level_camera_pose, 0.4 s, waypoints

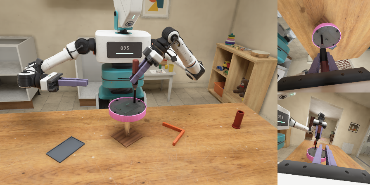R -224 347 789, 100 1 0, 0 -10 -100, 15. L -13 344 844, -61 78 -10, 16 0 -99, 27. Base. Camera 655, 2 44 90, 100 -4 0
R444587447600501500500490400015 L497586461439578490516500401027 B500500500

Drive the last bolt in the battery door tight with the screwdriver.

R444587447600500500500490400015 L497587461439579490517500401019
